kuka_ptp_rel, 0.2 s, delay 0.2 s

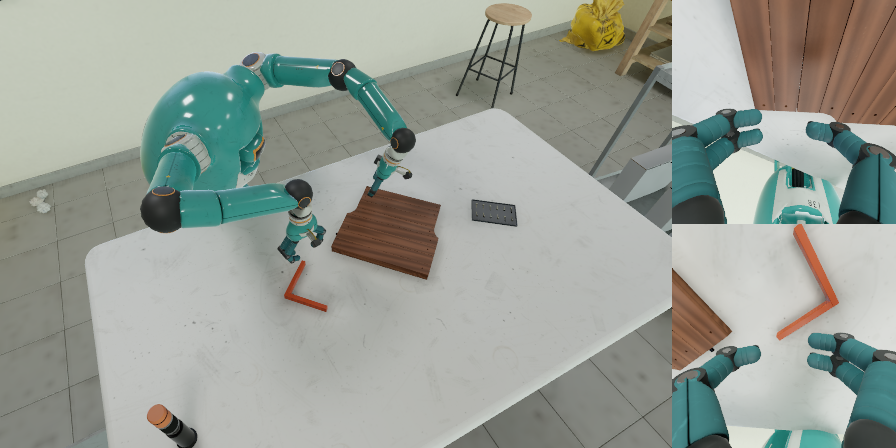R joints 143 91 -120 120 -75 72 -6, 441 -301 122, 0 0 -100, -57 -82 0, 46, tips 0 -32 130, 12 31 131, -12 31 130. L joints 130 26 -113 50 -46 91 -55, 561 40 93, -32 8 -94, -10 -99 -4, 43, tips 0 30 129, 12 -29 130, -12 -29 131. Torso joints 377. Base. Camera 743 -926 1065, -20 61 -77, 95 30 -1

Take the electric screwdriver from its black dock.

R: PTP_REL {A1 -0.03, A2 -0.01, A3 -0.01, A4 -0.05, A5 0.01, A6 -0.02, A7 -0.05}
R: GRIP(46.1)
L: PTP_REL {A1 0.09, A2 -0.08, A3 0.09, A4 -0.26, A5 0.02, A6 0.28, A7 -0.05}
L: GRIP(42.2)
